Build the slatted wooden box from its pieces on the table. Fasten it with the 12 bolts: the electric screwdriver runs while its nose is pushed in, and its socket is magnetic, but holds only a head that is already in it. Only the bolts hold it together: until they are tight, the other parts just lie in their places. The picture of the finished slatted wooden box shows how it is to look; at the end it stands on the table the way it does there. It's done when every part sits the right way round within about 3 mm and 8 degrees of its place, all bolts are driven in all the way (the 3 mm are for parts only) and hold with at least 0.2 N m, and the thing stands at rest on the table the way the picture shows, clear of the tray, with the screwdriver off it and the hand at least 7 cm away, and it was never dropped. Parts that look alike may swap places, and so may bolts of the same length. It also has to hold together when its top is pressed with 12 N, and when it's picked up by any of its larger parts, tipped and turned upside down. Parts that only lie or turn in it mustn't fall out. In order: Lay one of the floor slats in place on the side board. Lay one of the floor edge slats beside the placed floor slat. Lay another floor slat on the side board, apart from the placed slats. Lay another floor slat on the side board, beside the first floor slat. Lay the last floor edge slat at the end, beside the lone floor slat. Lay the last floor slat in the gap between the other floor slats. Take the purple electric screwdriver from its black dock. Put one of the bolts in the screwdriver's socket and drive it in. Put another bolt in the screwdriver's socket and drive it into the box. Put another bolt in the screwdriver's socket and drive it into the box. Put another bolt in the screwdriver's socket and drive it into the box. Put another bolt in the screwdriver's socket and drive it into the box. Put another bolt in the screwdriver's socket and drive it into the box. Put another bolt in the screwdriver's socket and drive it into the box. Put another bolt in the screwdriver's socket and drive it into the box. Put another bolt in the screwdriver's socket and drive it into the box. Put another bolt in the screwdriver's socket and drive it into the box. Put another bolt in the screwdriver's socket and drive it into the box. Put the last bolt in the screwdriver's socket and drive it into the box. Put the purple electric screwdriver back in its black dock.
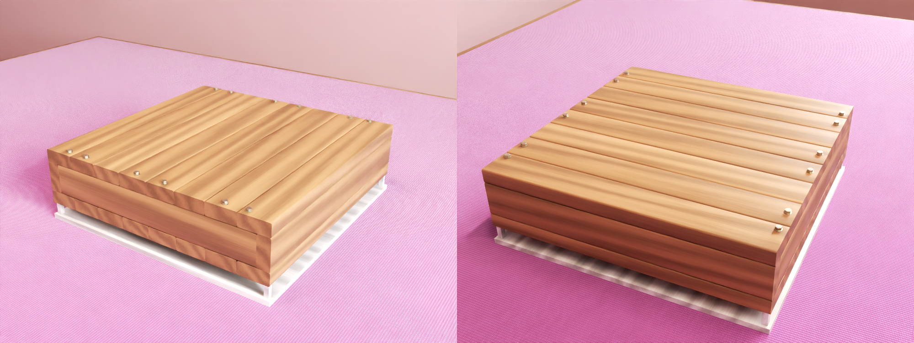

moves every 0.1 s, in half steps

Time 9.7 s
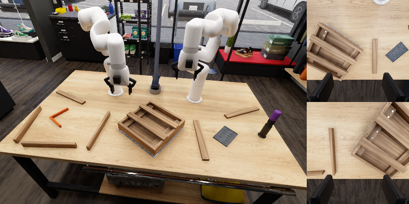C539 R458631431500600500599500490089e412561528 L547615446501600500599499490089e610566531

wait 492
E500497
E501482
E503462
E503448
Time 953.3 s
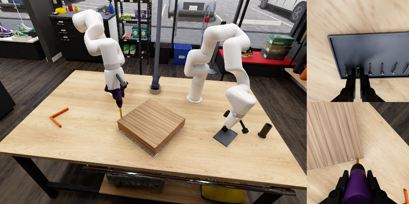C539 R454635428511598484420499440036e402563533 L622697428489598514423500436008e594564488

R500510502
R498514502
R498514504
R498516504
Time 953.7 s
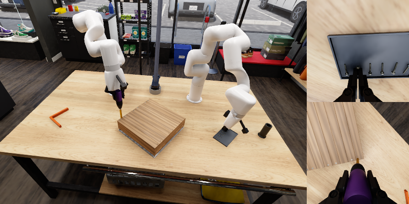C539 R454637428512598483420499440036e402563533 L622697428489598514423500436002e594564488

R498520504
R498518504
hold
hold
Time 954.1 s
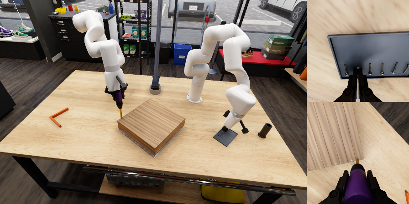C539 R454637428512598483420499440036e402563534 L622697428489598514423500436002e594564488

hold
hold
hold
hold
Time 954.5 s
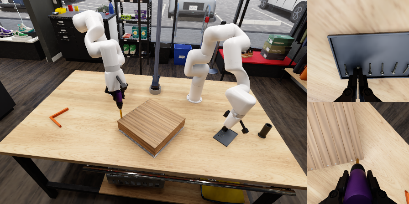C539 R454637428512598483420499440036e402563534 L622697428489598514423500436002e594564488

hold
hold
hold
hold
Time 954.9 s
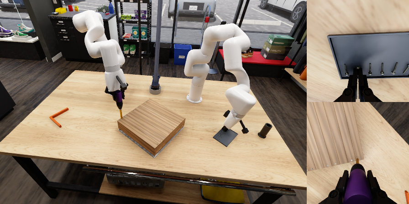C539 R454637428512598483420499440036e402563534 L622697428489598514423500436002e594564488

R498512504
hold
hold
hold
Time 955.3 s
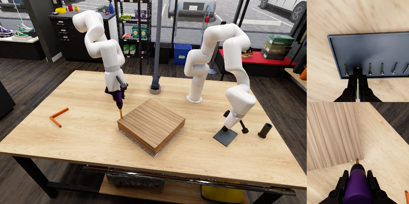C539 R454637428512598483420499440036e402563534 L622697428489598514423500436002e594564488

hold
hold
hold
hold
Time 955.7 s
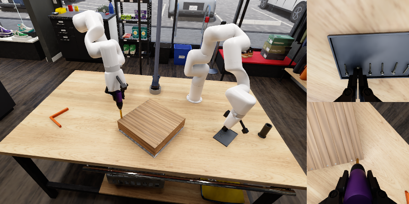C539 R454638428512598483420499440036e402563534 L622697428489598514423500436002e594564488

hold
L504498498498500498500
L506498495496500496500
R498512504 L506500495491500493500
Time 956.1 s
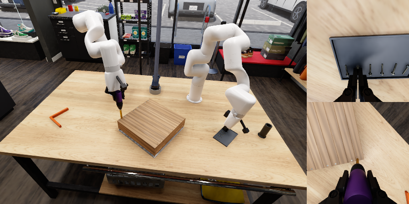C539 R454638428512598483420499440036e402563534 L622697427490599511423500436002e594564488

L502504498487500489500
L500506500482500486500
R499512506 L498510502484500486500
L498510502491500491500
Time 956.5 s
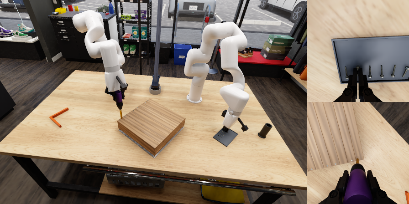C539 R454638428512598482420499440036e402563534 L622697427500600501423500436002e593563492

R498512504 L498510502
hold
R498514504
L498498502500500502500
